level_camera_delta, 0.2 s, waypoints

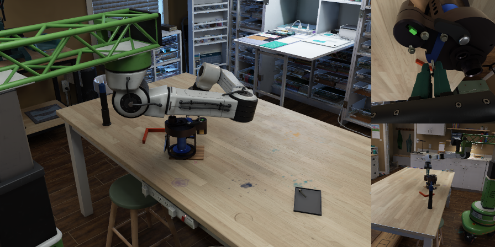R -2 707 1550, -38 89 25, -57 -2 -82, 11. Base. Camera 896, -1 44 90, 100 2 0

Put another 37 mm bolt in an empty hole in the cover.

R500505500500500500489 B500500500
